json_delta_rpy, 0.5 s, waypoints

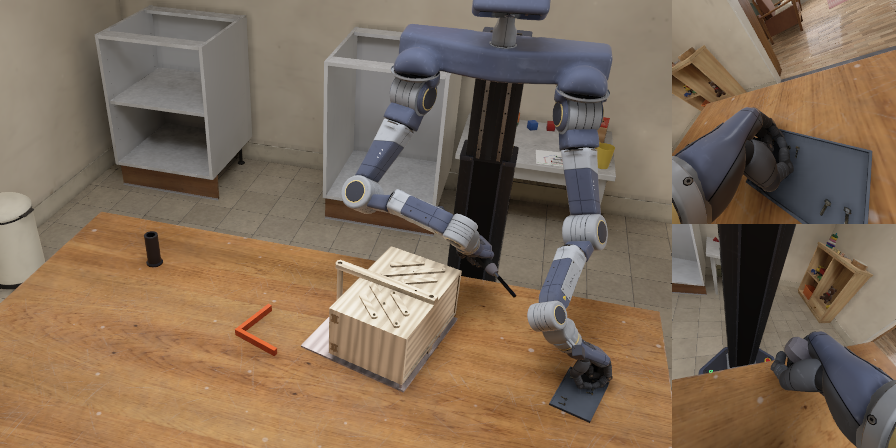R 212 -6 90, -21 -20 -96, -79 62 4, 0, tips 35 64 103, 20 38 67, 5 37 67, -9 33 63, -22 31 61. L 507 342 -2, 15 13 -98, 43 -90 -5, 0, tips 18 -38 105, 19 -51 108, 7 -45 64, -10 -42 57, -21 -41 52. Base. Camera 1864 80 1230, -81 -23 -53, -28 96 2

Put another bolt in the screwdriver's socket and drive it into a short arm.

{"right": {"position": {"x": 0.4, "y": 0.6, "z": 0.8}, "rotation": {"roll": 0.2, "pitch": -0.2, "yaw": 0.0}, "thumb": {"thumb_x": -0.9, "thumb_y": 0.4, "thumb_z": -0.4}, "index": {"index_x": 1.0, "index_y": 6.1, "index_z": -8.8}, "middle": {"middle_x": 0.4, "middle_y": 6.9, "middle_z": -7.1}, "ring": {"ring_x": -1.0, "ring_y": 11.0, "ring_z": -9.0}, "little": {"little_x": -0.4, "little_y": 10.8, "little_z": -14.1}}, "left": {"position": {"x": -13.4, "y": -9.9, "z": 20.3}, "rotation": {"roll": -7.3, "pitch": 6.6, "yaw": -6.3}, "thumb": {"thumb_x": 1.0, "thumb_y": -4.0, "thumb_z": -0.9}, "index": {"index_x": 1.0, "index_y": 4.0, "index_z": -2.0}, "middle": {"middle_x": 0.0, "middle_y": 0.4, "middle_z": 0.0}, "ring": {"ring_x": -0.2, "ring_y": -0.1, "ring_z": -0.2}, "little": {"little_x": 0.6, "little_y": 0.8, "little_z": 0.7}}}
